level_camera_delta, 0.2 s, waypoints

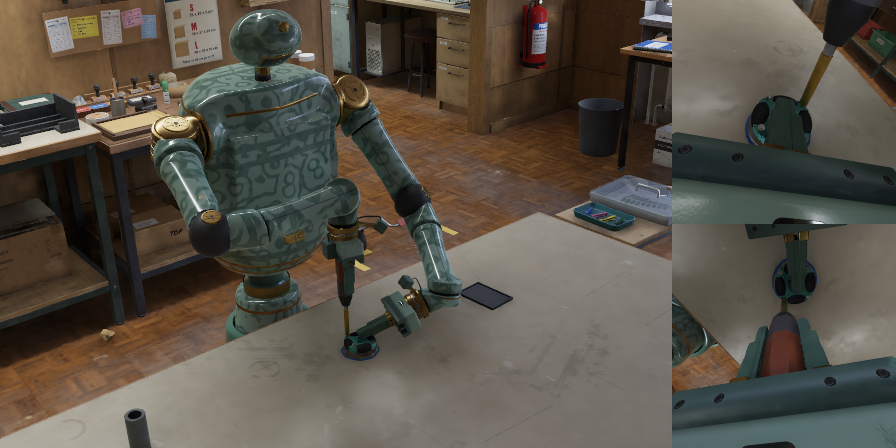R -18 875 1603, 0 100 0, 39 0 -92, 31. L 17 992 1587, -90 33 -27, -28 1 96, 0. Base. Camera 1797, -2 41 91, 100 4 0

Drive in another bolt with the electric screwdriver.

R500503500500500500490 L500502500501500499501 B500500500
